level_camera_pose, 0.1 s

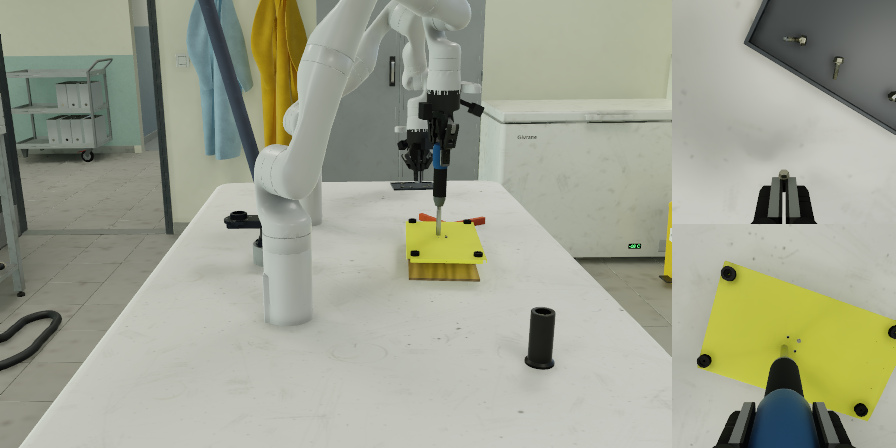R 239 291 1581, 0 100 0, 24 0 -97, 37. L 264 478 2226, 0 98 -18, 83 10 54, 2. Camera 1303, 0 28 96, 100 1 0
R560573645500600500524500403037 L566619807500598482583510554002

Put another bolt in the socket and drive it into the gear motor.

R560574645499600500524500403000 L566618799500598478594507532000
